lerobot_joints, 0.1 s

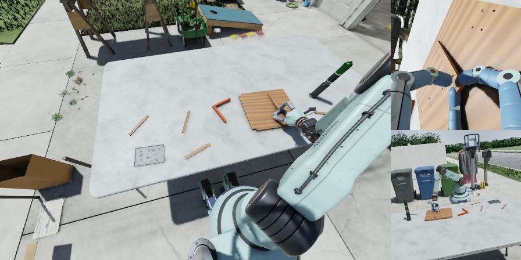R joints 61 45 116 117 63 19, 373 -402 31, 87 -7 -48, -48 5 -88, 14, tips 0 -14 131, 14 5 132, -15 6 132. Torso joints 180. Base. Head -14 62. Camera 41 195 650, 46 -11 -88, -24 -97 0
{"j1.pos": 61.4, "j2.pos": 45.1, "j3.pos": 116.0, "j4.pos": 116.8, "j5.pos": 63.2, "j6.pos": 18.8, "grip.pos": 10, "thumb_x.pos": 0.0, "thumb_y.pos": -14.5, "thumb_z.pos": 130.9, "index_x.pos": 14.2, "index_y.pos": 5.3, "index_z.pos": 132.0, "middle_x.pos": -14.7, "middle_y.pos": 5.9, "middle_z.pos": 131.9, "t1.pos": 180.0, "forward.pos": 0.0, "left.pos": 0.0, "turn_left.pos": 0.0, "pan.pos": -14.0, "tilt.pos": 61.9}

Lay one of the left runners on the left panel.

{"j1.pos": 61.4, "j2.pos": 45.1, "j3.pos": 116.0, "j4.pos": 116.9, "j5.pos": 63.2, "j6.pos": 18.8, "grip.pos": 10, "thumb_x.pos": 0.0, "thumb_y.pos": -16.5, "thumb_z.pos": 132.0, "index_x.pos": 13.2, "index_y.pos": 7.3, "index_z.pos": 132.0, "middle_x.pos": -13.7, "middle_y.pos": 7.9, "middle_z.pos": 132.0, "t1.pos": 180.0, "forward.pos": 0.0, "left.pos": -0.2, "turn_left.pos": 0.0, "pan.pos": -14.2, "tilt.pos": 61.8}
